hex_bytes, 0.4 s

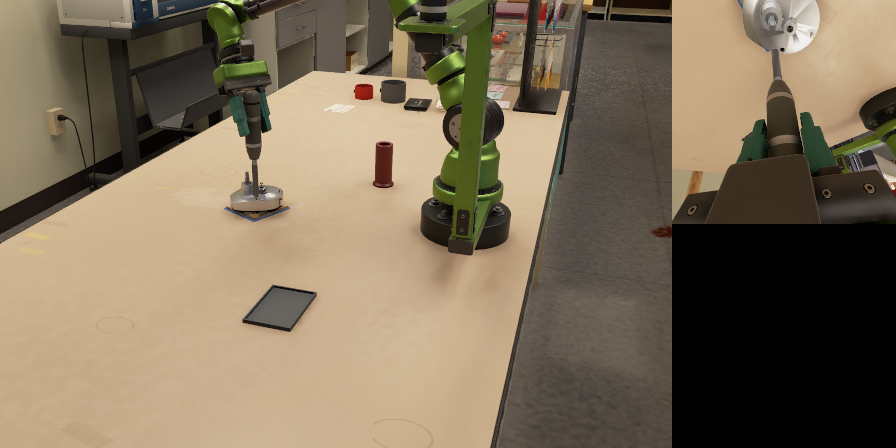R -155 388 1313, 24 90 -37, 84 0 54, 36. Camera 576, 0 41 91, 100 0 0

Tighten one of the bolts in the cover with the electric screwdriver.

8157FA8217FB809803B27
